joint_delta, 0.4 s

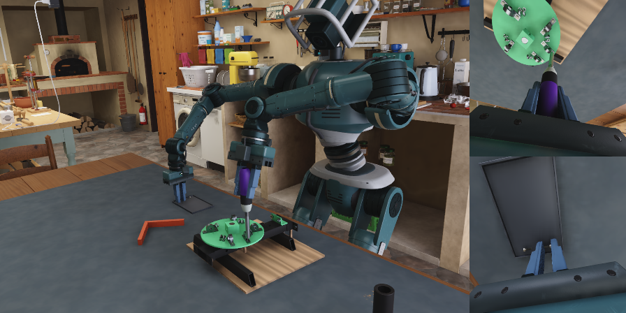R joints 68 77 -99 95 -99 59 -72, 377 -452 15, 0 0 -100, 100 4 0, 14. L joints 107 26 -109 102 -99 74 -92, 507 93 226, 35 7 -94, -17 98 0, 29. Torso joints 401. Base. Camera 1094 800 584, -60 -75 -28, -77 63 -5

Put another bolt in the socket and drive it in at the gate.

R502502501503500503501496 L498500499499499499499471 B500500500
